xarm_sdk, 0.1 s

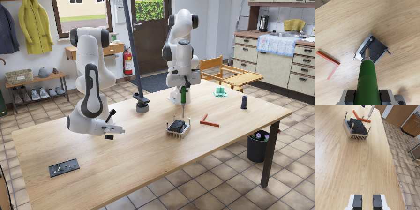R 460 -397 167, 17 89 -41, 91 2 42, 13. L 479 17 309, 2 -2 -100, -42 -91 1, 30. Camera 1549 -870 845, -76 50 -41, 56 83 -3
right.set_servo_cartesian([460.1, -397.3, 167.2, 134.9, -54.0, 130.5])
right.set_gripper_position(143)
left.set_servo_cartesian([478.5, 17.2, 308.9, 179.6, -1.2, -24.7])
left.set_gripper_position(323)

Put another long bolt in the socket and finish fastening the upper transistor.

right.set_servo_cartesian([447.7, -451.4, 167.7, 135.4, -41.6, 135.7])
left.set_servo_cartesian([477.3, 23.3, 280.9, 179.9, -1.3, -24.7])
left.set_gripper_position(2)
